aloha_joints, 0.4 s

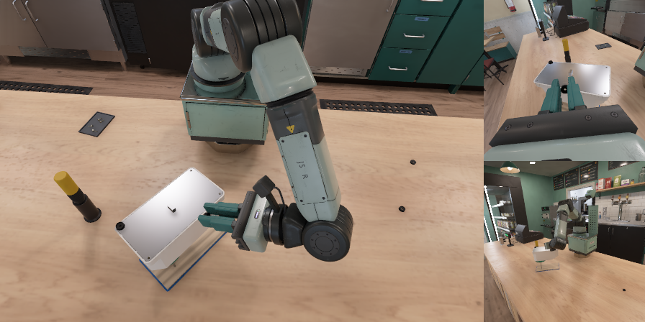R joints -20 58 9 81 -53 103 -28, 466 15 256, -21 -92 -32, -97 22 1, 17. Camera 726 97 756, -62 -5 -78, -8 100 1
[-0.353, 1.009, 0.164, 1.417, -0.931, 1.795, -0.493, 0.18]

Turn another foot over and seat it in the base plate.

[-0.289, 1.033, 0.052, 1.487, -1.171, 1.671, -0.560, 0.12]
